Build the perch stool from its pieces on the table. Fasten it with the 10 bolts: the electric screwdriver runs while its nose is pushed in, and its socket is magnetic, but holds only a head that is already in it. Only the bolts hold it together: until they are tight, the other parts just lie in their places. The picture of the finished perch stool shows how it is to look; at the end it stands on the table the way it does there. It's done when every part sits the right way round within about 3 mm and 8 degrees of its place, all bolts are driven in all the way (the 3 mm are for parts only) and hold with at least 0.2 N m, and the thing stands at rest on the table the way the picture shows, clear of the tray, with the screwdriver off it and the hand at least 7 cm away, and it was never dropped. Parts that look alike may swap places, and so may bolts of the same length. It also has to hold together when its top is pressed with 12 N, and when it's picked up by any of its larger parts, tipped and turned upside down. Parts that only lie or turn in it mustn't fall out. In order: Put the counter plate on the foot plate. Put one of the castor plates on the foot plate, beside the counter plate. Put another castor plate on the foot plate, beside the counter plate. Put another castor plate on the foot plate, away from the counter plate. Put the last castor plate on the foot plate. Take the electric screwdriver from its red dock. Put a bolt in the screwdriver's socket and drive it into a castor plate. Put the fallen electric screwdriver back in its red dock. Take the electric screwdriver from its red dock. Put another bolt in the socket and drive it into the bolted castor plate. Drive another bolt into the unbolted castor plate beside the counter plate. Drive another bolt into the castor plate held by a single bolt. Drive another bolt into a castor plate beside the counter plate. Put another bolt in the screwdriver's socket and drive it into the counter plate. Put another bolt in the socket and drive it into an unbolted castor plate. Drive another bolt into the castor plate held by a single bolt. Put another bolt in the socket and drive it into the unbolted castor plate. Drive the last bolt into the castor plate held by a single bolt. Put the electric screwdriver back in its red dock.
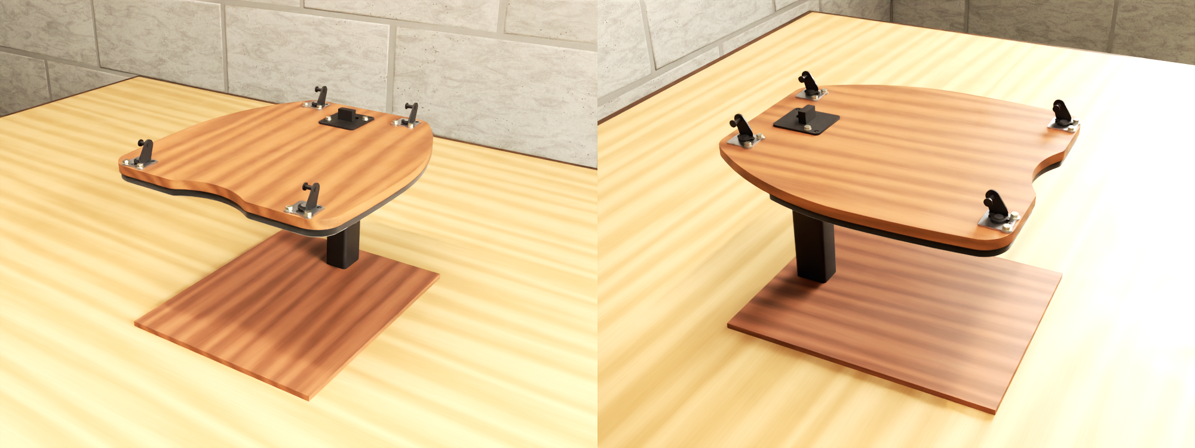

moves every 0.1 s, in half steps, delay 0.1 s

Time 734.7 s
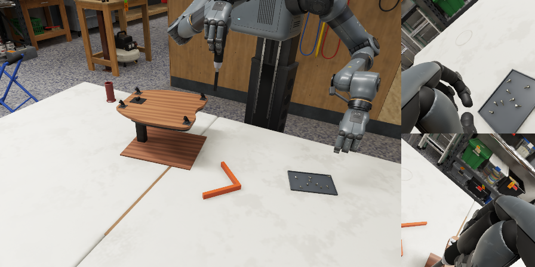C532 R515558470498600496461495408019t516526623i525564625m506560624r486543556e476559553 L610625432499600500544500590000t517465607i525442609m506456575r487460567e662572534

R546512471500492498500
R529518481500492498500e497482494
R515522492e484480502
R502512498498498500500
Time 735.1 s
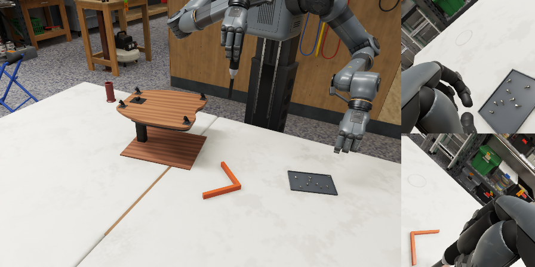C532 R524562464498600497467496406019t516527623i525564625m506560624r486543556e476554550 L610625432499600500544500590000t517465607i525442609m506456575r487460567e662572534

R498502500
hold
hold
hold
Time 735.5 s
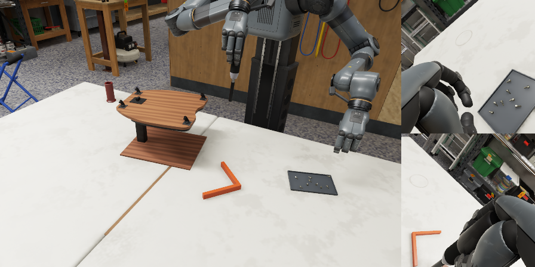C532 R524564464498600496467495406019t516527623i525564625m506560624r486543556e476554550 L610625432499600500544500590000t517465607i525442609m506456575r487460567e662572534

Rm500487494
Ri498478491
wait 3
Rt505537485
hold
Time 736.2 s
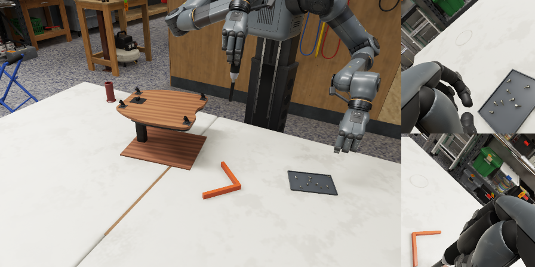C532 R524564464498600496467495406019t516527623i525564625m506560624r486543556e476554550 L610625432499600500544500590000t517465607i525442609m506456575r487460567e662572534

hold
hold
hold
hold
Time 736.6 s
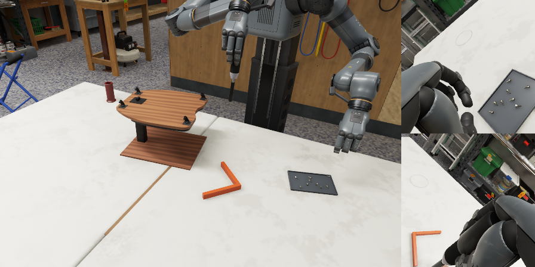C532 R524564464498600496467495406019t515527623i525564625m506560624r486543556e476554550 L610625432499600500544500590000t517465607i525442609m506456575r487460567e662572534

hold
Rt507537484
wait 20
Rt507537485
hold
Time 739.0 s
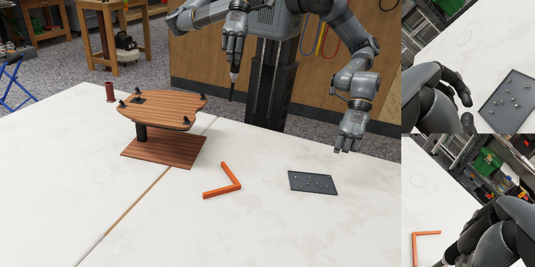C532 R524564464498600496467495406019t515527623i525564625m506560624r486543556e476554550 L610625432499600500544500590000t517465607i525442609m506456575r487460567e662572534

hold
hold
hold
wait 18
L496504500
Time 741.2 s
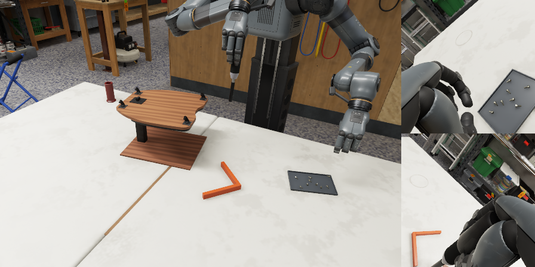C532 R524564464498600496467495406019t516527623i525564625m506560624r486543556e476554550 L610625432499600500544500590000t517465607i525442609m506456575r487460567e662572534

L486512498504502502500
L474524497505506505500
L465534494507510505500
L455542490509510507500
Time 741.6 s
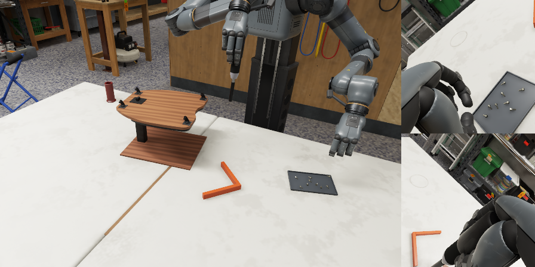C532 R524563464498600496467495406019t516527623i525564625m506560624r486543556e476554550 L604630432496600504548498588000t517465607i525442609m506456575r487460567e660574530

L447546491509510507500
L440546493507510507500
L440536497507510509500
L448530500509510509500
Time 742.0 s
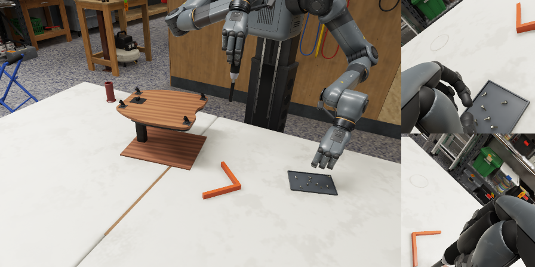C532 R524564464498600496467495406019t516527623i525564625m506560624r486543556e476554550 L591640430491599512555495583000t517465607i525442609m506456575r487460567e655578521

L462532499509508507500
L476534499507508507500
L488532501505508507500
L496522500503504504500
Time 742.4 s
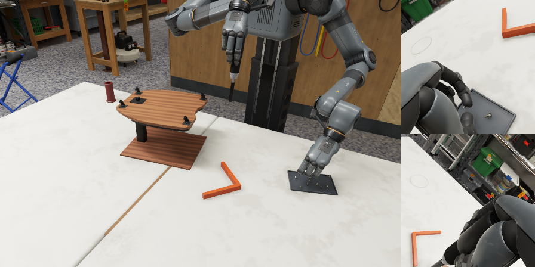C532 R524564464498600496467495406019t516527623i525564625m506560624r486543556e476554550 L585647430487597518561493579000t517465607i525442609m506456575r487460567e651580516

L500508500
hold
L502500502
hold
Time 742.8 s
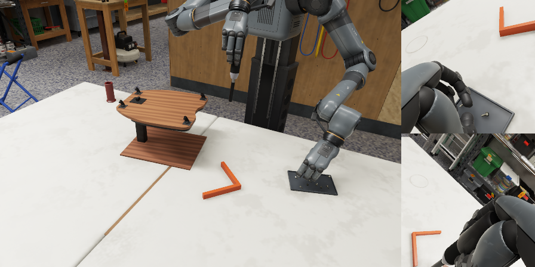C532 R524564464498600496467495406019t516527623i525564625m506560624r486543556e476554550 L585648430486597519561493579000t517465607i525442609m506456575r487460567e651580515

hold
hold
hold
Rt506536485
Ri498477490
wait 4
L498504504
L491512509
L488518513
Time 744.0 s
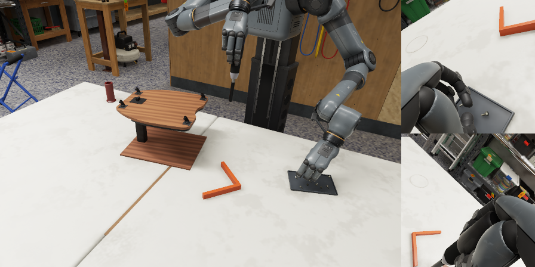C532 R524564464498600496467495406019t516527623i525564625m506560624r486543556e476554550 L585649431486597519561493579000t517465607i525442609m506456575r487460567e651581516

L488522513
L491522511
L495518505
L500512502
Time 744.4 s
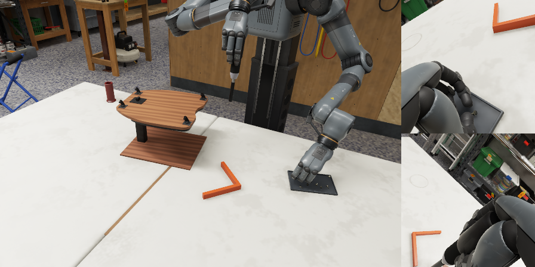C532 R524564464498600496467495406019t516527623i525564625m506560624r486543556e476554550 L582654433486597519561493579000t517465607i525442609m506456575r487460567e649582517

hold
hold
hold
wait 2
L498502500
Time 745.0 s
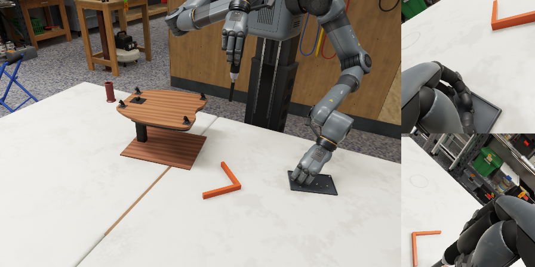C532 R524564464498600496467495406019t516527623i525564625m506560624r486543556e476554550 L582655433486597519561493579000t517465607i525442609m506456575r487460567e649583517

hold
L500502500
L500504500
L500504500
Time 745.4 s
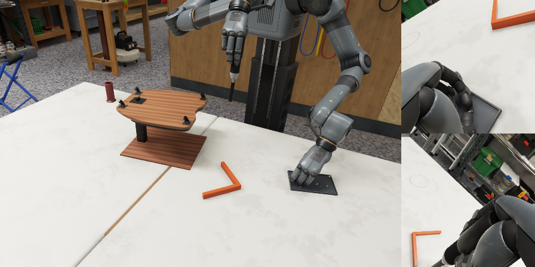C532 R524564464498600496467495406019t516527623i525564625m506560624r486543556e476554550 L582656433486597519561493579000t517465607i525442609m506456575r487460567e648583517

L500504500
L500504500
hold
L500500502
Lt500501501i500499501
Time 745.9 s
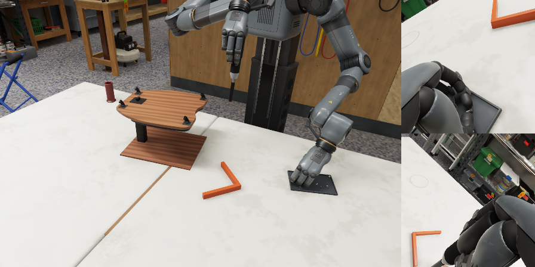C532 R524564464498600496467495406019t516527623i525564625m506560624r486543556e476554550 L582656433486597519561494579000t517465607i525442609m506456575r487460567e648583516

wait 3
L500500500
hold
hold
Lt500497500i500503500
Lt500495500i499505500
hold
Lt500496500i500505500
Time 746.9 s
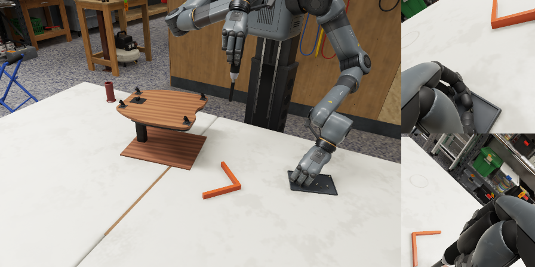C532 R524564464498600496467495406019t516527623i525564625m506560624r486543556e476554550 L582656433486597519561493579000t517462608i525445609m506456575r487460567e648583516

Lt500496500i500504500
Lt500501499i500501499
Lt500500499i500502498m500500498r500500498
Lm500500497r500500497
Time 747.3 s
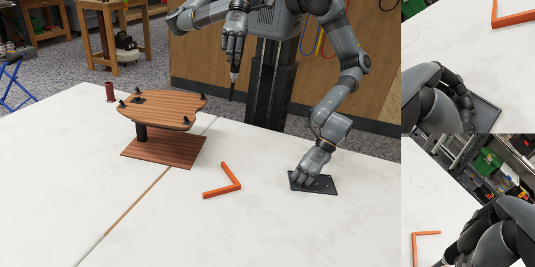C532 R524563464498600496467495406019t516527623i525564625m506560624r486543556e476554550 L582656433486597519561493579000t517460607i524448609m506456575r487460567e648583516

L500498500t501497499i500503498
L500496502m500500497r500500497
L502494502m500500497r500500497
Rt505536485 L502492500m500500497
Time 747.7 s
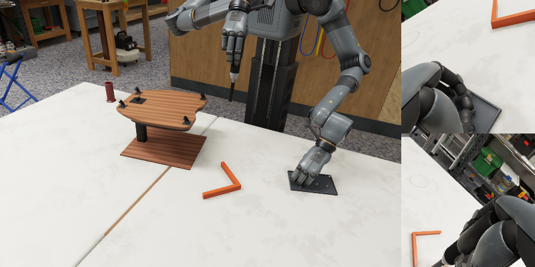C532 R524564464498600496467495406019t516527623i525564625m506560624r486543556e476554550 L582656433486597519561493579000t517460607i524448609m506456571r487460563e648583517

L502488500m500500497r500500497
L500484500m500500497r500499498
Rt506536485m500487494 L500484500
L500484500r500499499
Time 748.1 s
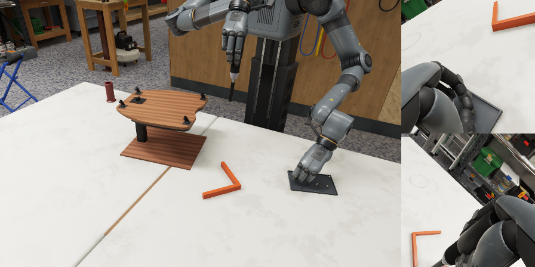C532 R524564464498600496467495406019t515527623i525564625m506560624r486543556e476554550 L582653433486597519561494579000t517460607i524448609m506456567r487459560e649582517

Rt507536485 L500488500
hold
hold
hold
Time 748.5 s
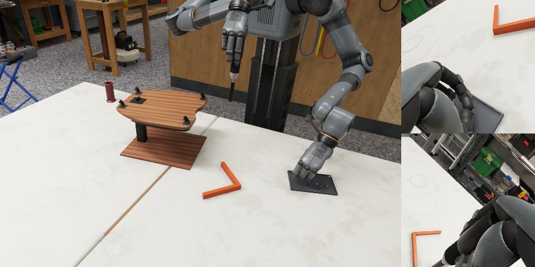C532 R524564464498600496467495406019t515527623i525564625m506560624r486543556e476554550 L582651433486597519561493579000t517460607i524448609m506456567r487458559e650582517

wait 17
Rt507536485
hold
L500498502
L496490501506502501500
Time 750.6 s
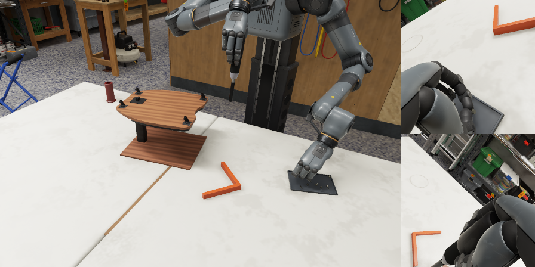C532 R524564464498600496467495406019t516527623i525564625m506560624r486543556e476554550 L582651433486597519561493579000t517460607i524448609m506456567r487458559e650582517

L488478501514502504500
Rm500488494 L474470501523500507500
L460466501533500510500
L447462502535502510500
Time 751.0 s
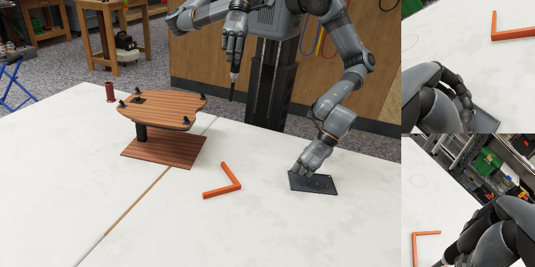C532 R525563464498600496467495406019t516527623i525564625m506560624r486543556e476554550 L578646433483593532562485577000t517460607i524448609m506456567r487458559e648581510

L437458504535502510500
Rt506536485 L433454508537502511500
L430452509537502513500
L432454512535502512500
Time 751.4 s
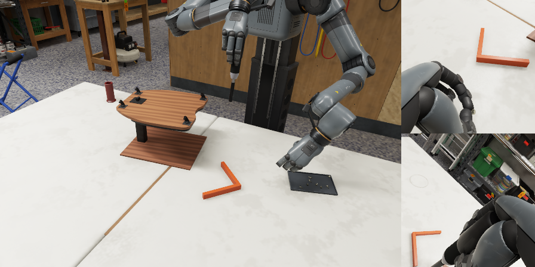C532 R524564464498600496467495406019t516527623i525564625m506560624r486543556e476554550 L564637435476579556565470570000t517460607i524448608m506456567r487458559e640581498

L431454518535502510500
L431452522535502510500
L433450524535502510500
L440454531535502510500
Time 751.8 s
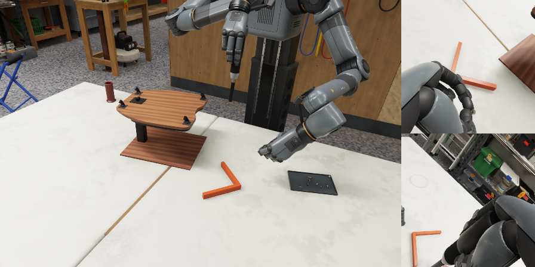C532 R524564464498600496467495406019t516527623i525564625m506560624r486543556e476554550 L548626440471559575569458559000t517460607i524448608m506456567r487458559e631582491

L443458535535500510500
L447458538535500510500
L448458542535502512500
L453460540535502512500
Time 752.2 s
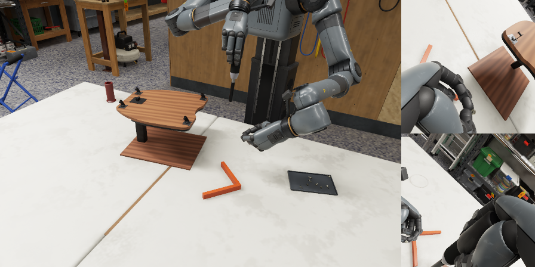C532 R524564464498600496467495406019t516527623i525564625m506560624r486543556e476554550 L536615448468534588573450546000t517460607i524449608m506456567r487458559e623584490

L457466537537502511500
Rt505536485 L464470534537502511500
L472476533535500510500
L480482528529500510500
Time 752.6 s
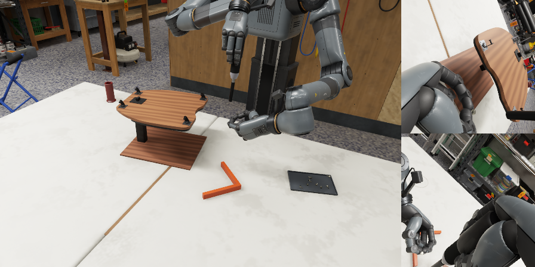C532 R524564464498600496467495406019t516527623i525564625m506560624r486543556e476554550 L527607456468506594578445530000t517460607i524449608m506456567r487458559e617586491

Rt506536485 L487486525521502507500
L494492513512500503500
hold
hold
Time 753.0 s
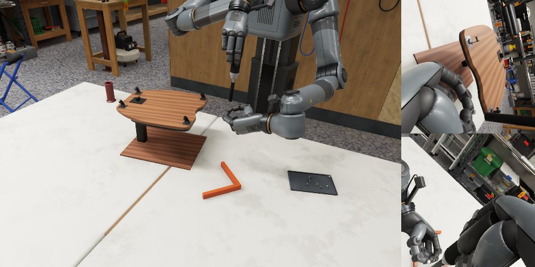C532 R524564464498600496467495406019t515527623i525564625m506560624r486543556e476554550 L524605460468492594581445523000t517460607i524449608m506456567r487458559e616588492

Rt507536485 L500500502
hold
hold
hold
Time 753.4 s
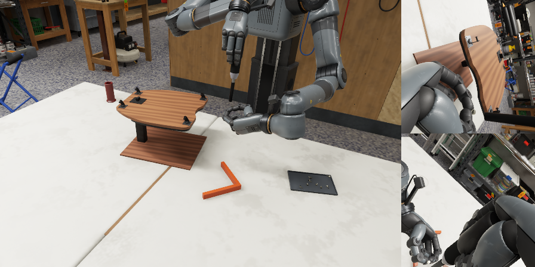C532 R524564464498600496467495406019t516527623i525564625m506560624r486543556e476554550 L524605461468492594581445523000t517460607i524449608m506456567r487458559e616588493

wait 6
Li500503499
hold
hold
Lt501497499
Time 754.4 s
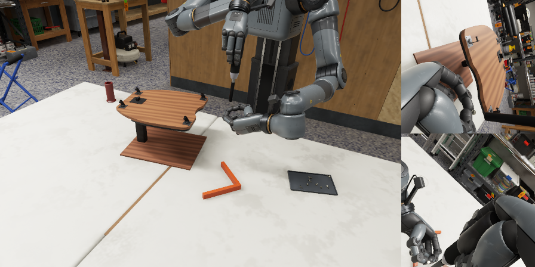C532 R524564464498600496467495406019t516527623i525564625m506560624r486543556e476554550 L524605461468492594581445523000t517460607i524449609m506456567r487458559e616588493

hold
hold
Li500503498
hold
hold
hold
hold
hold
hold
hold
Ri498476489
hold
hold
Rm500488495
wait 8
Lt500497498
hold
hold
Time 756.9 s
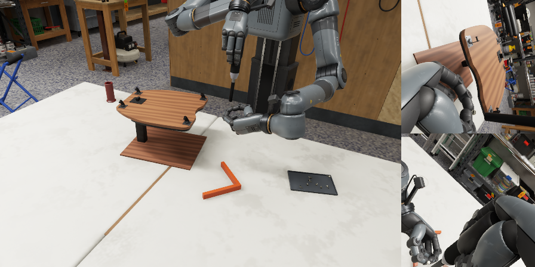C532 R524564464498600496467495406019t516527623i525564624m506560624r486543556e476554550 L524605461468492594581445523000t517460607i524449609m506456567r487458559e616588493

hold
L500498502
L495500507
L490500515
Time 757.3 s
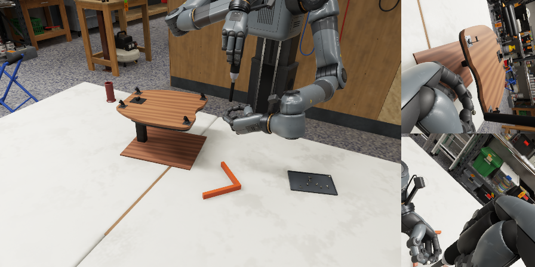C532 R524564464498600496467495406019t516527623i525564624m506560624r486543556e476554550 L524605461468492594581445523000t517460607i524449609m506456567r487458559e616588493

L490500517
L492498515
hold
L500496504
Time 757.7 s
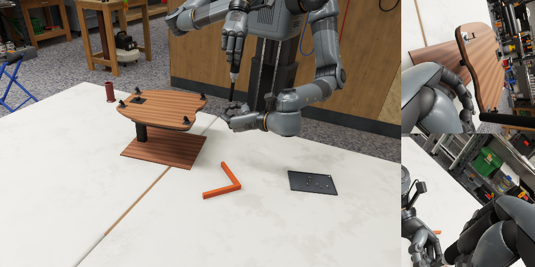C532 R524564464498600496467495406019t516527623i525564624m506560624r486543556e476554550 L522604464468492594580445523000t517460607i524449609m506456567r487458559e616589494

hold
L502496502
hold
hold
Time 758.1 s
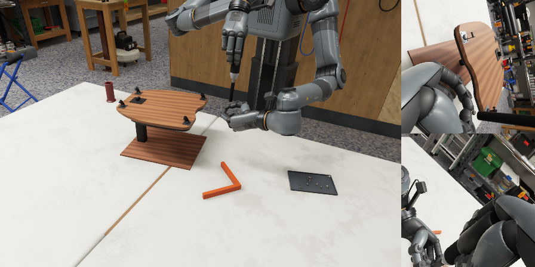C532 R524564464498600496467495406019t516527623i525564624m506560624r486543556e476554550 L522604464468492594580445523000t517460607i524449609m506456567r487458559e616589495

L500498500
hold
hold
hold
Lt501497499
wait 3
R500500502
hold
R500498500
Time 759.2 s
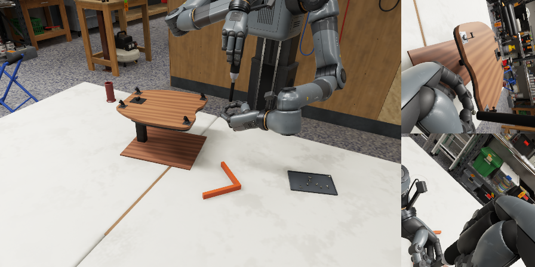C532 R524564464498600496467496406019t516527623i525564624m506560624r486543556e475554550 L522604464468492594581445523000t517459607i524449609m506456567r487458559e616589494

R500498500
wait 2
R498498500
R498500500
hold
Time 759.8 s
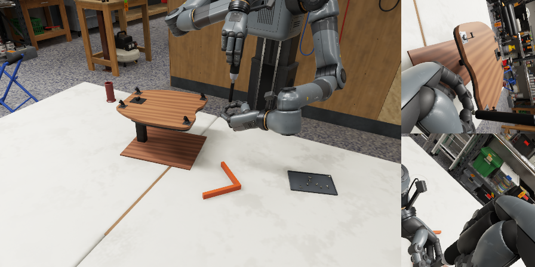C532 R524564463498600496467495406019t516527623i525564624m506560624r486543556e475554550 L522604464468492594581445523000t517459607i524449609m506456567r487458559e616589494

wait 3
R500500502
hold
hold
R500498500
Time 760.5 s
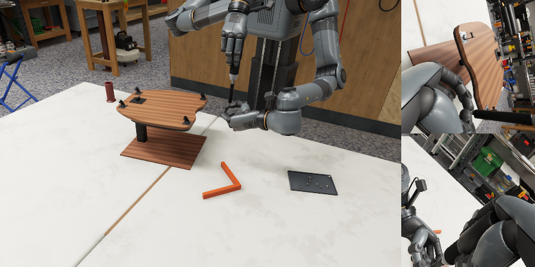C532 R524565463498600496467495406019t516527623i525564624m506560624r486543556e475555551 L522604464468492594581445523000t517459607i524449609m506456567r487458559e616589494

hold
R500500500
hold
hold
hold
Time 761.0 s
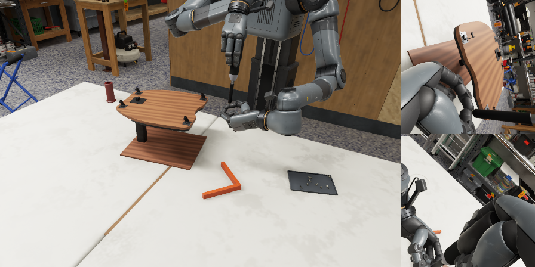C532 R524565463498600496467495406019t516527623i525564624m506560624r486543556e475555551 L522604464468492594580445523000t517459607i524449609m506456567r487458559e616589494

hold
Lt502497498
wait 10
Re588594503
hold
R498502500
R494498497
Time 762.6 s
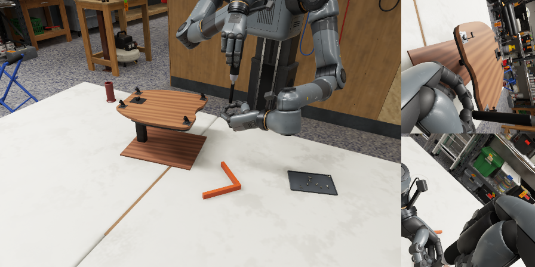C532 R524565463498600496467495406019t516527623i525564624m506560624r486543556e486566551 L523604464468492594581445523000t517460607i524449609m506456567r487458559e616588494

R496498500
R501498504
R509498505
R511498505
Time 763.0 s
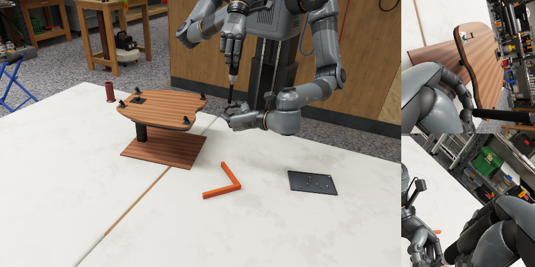C532 R524565463498600496467495406019t516527623i525564624m506560624r486543556e487566551 L522604464468492594580445523000t517460607i524449609m506456567r487458559e616589494

R504498500
R496498498
R492500497
R492500497
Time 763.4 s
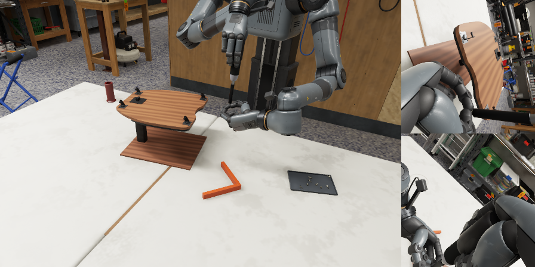C532 R524565463498600496467495406019t516527623i525564624m506560624r486543556e487566551 L522604464468492594580445523000t517460607i524449609m506456567r487458559e616589494

R498500502
R503498506
R507498507
R507498507
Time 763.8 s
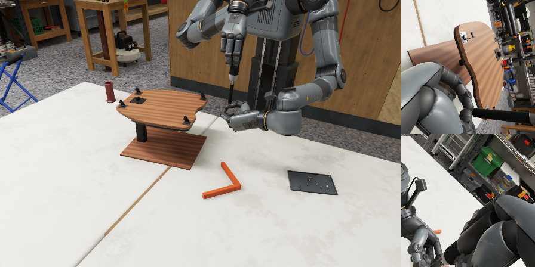C532 R524565463498600496467495406019t516527623i525564624m506560625r486543556e487566551 L522604464468492594581445523000t517460607i524449609m506456567r487458559e616589494

R502500502
R496500498
R492498497
R492498497
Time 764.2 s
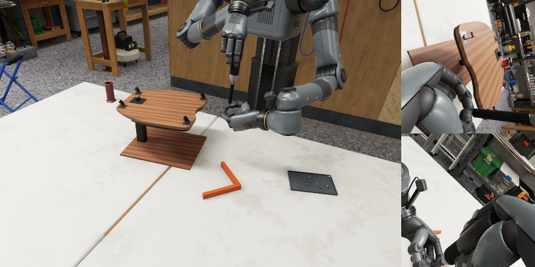C532 R524565463498600496467495406019t516527623i525564624m506560624r486543556e486566551 L522604464468492594581445523000t517460607i524449609m506456567r487458559e616589494

R496498501
R503498506
R507498505
R506498503
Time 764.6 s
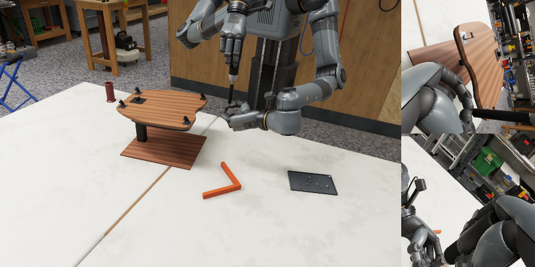C532 R524565464498600496467495406019t516527623i525564624m506560625r486543556e487567551 L522604464468492594581445523000t517460607i524449609m506456567r487458559e616589494

R502498500
R500498498500498500500
R498498500500484500500
R498498502500470498500
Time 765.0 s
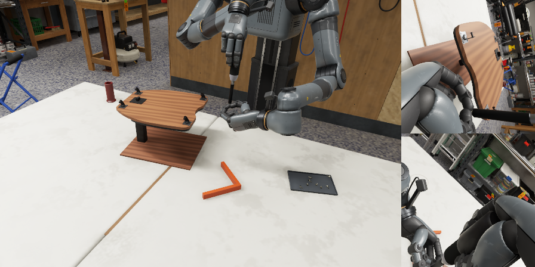C532 R524565463498600496472495404019t516527623i525564624m506560624r486543556e486567552 L522604464468492594581445523000t517460607i524449609m506456567r487458559e616589494

R500498502500466498500
R500500502500464500500
R500500502500464500500
R500500502500464498500
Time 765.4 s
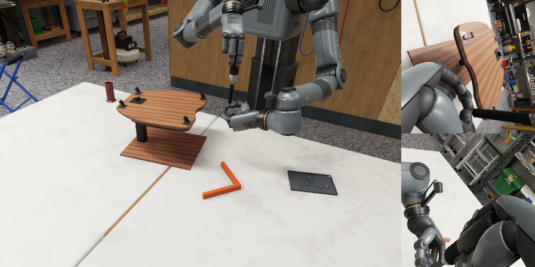C532 R524565464499600495499495400019t516527623i525564624m506560624r486543556e482567555 L522604464468492594580445523000t517460607i524449609m506456567r487458559e616589494

R500498502500464498500
R498498504500464500500
R498500504500464500500
R500500502500464498500
